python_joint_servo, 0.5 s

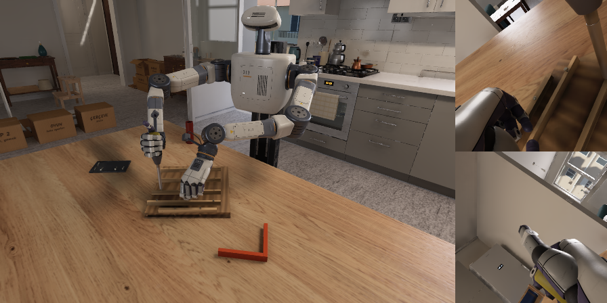R joints 82 30 -113 67 -90 -47 -89, 741 -67 240, 19 96 22, 94 -25 24, 0, tips 68 94 79, 22 47 86, 5 43 83, -11 41 79, -29 46 76. L joints 70 8 -74 57 40 -63 47, 730 12 44, 0 0 -100, -100 9 0, 3, tips 17 -34 107, 18 -60 108, 7 -43 74, -10 -40 66, -22 -39 59. Torso joints 613. Base. Camera 1347 425 564, -82 -38 -43, -43 90 1
right.servo_j([1.436, 0.523, -1.980, 1.161, -1.573, -0.820, -1.555])
right.gripper.move(0.000)
right.move_thumb(0.068, 0.094, 0.079)
right.move_index(0.022, 0.047, 0.086)
right.move_middle(0.005, 0.043, 0.083)
right.move_ring(-0.011, 0.041, 0.079)
right.move_little(-0.029, 0.046, 0.076)
left.servo_j([1.228, 0.140, -1.284, 0.993, 0.702, -1.101, 0.828])
left.gripper.move(0.003)
left.move_thumb(0.017, -0.034, 0.107)
left.move_index(0.018, -0.060, 0.108)
left.move_middle(0.007, -0.043, 0.074)
left.move_ring(-0.010, -0.040, 0.066)
left.move_little(-0.022, -0.039, 0.059)
torso.move(0.613)
base.move(0.000, 0.000, 0.000)

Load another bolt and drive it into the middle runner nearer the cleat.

right.servo_j([1.435, 0.522, -1.981, 1.149, -1.580, -0.823, -1.538])
right.move_thumb(0.065, 0.095, 0.081)
right.move_index(0.022, 0.045, 0.081)
right.move_middle(0.005, 0.043, 0.077)
right.move_ring(-0.011, 0.041, 0.074)
right.move_little(-0.029, 0.045, 0.074)
left.move_index(0.018, -0.061, 0.108)
left.move_middle(0.006, -0.044, 0.074)
